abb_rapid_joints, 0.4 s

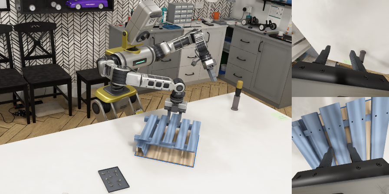R joints 102 27 -105 80 -77 83 -70, 515 -134 119, -1 1 -100, 87 50 0, 43. L joints 135 58 -119 116 -94 73 104, 483 260 253, 54 5 -84, -63 69 -37, 58. Torso joints 313. Base. Camera 1391 -1341 944, -61 67 -42, 72 69 7
T_ROB_R: MoveAbsJ [102.4,27.4,-105.4,79.5,-76.8,82.8,-70.3], vmax, fine, tool0;
T_ROB_R: g_MoveTo 43.3;
T_ROB_L: MoveAbsJ [134.7,58.3,-118.8,116.2,-94.3,72.6,103.8], vmax, fine, tool0;
T_ROB_L: g_MoveTo 58.3;
Set_torso [313.0];
Set_base [0.0,0.0,0.0];

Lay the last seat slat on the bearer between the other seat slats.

T_ROB_R: MoveAbsJ [100.8,27.4,-106.0,79.7,-77.9,81.2,-70.1], vmax, fine, tool0;
T_ROB_R: g_MoveTo 33.3;
